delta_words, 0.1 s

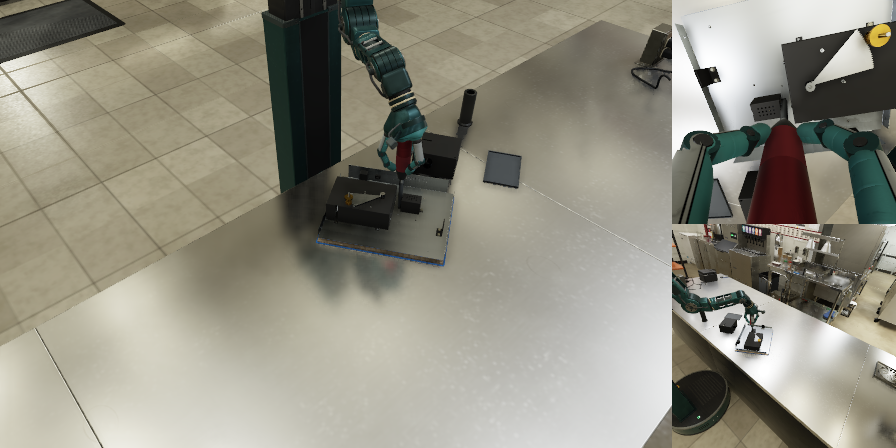R 158 778 1012, 3 100 -1, -57 2 82, 28, tips 0 -22 151, 20 11 151, -19 11 151. Base. Camera 932, 0 69 72, 100 0 0

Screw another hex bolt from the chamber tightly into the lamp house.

R down 4 away 1 close 15t499526486i481478486m526474479 B500500500
